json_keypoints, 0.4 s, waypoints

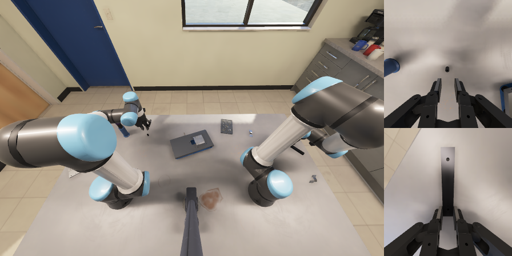R 385 -741 790, 0 1 -100, -66 75 0, 20. L 487 338 864, -1 0 -100, 0 -100 0, 26. Camera -86 -1 1616, 60 -1 -80, -1 -100 0
{"right": {"points": [384.6, -742.4, 909.6, 397.9, -756.5, 789.5, 371.7, -726.5, 789.7]}, "left": {"points": [488.3, 337.8, 984.3, 487.0, 315.0, 864.3, 487.1, 361.0, 864.4]}}

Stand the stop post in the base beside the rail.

{"right": {"points": [385.0, -735.5, 930.9, 391.4, -742.4, 810.9, 379.4, -726.4, 811.0]}, "left": {"points": [488.0, 337.4, 984.4, 487.0, 315.0, 864.3, 487.0, 361.0, 864.5]}}
